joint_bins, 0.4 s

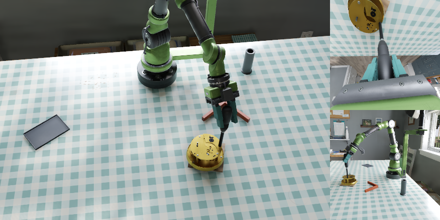R joints -27 10 -3 108 -16 31 4, 457 183 979, 55 16 -82, -29 96 -1, 39. Camera 1229 -98 1974, -64 7 -76, 11 99 0

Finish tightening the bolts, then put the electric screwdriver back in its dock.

128 128 128 128 128 128 128 79
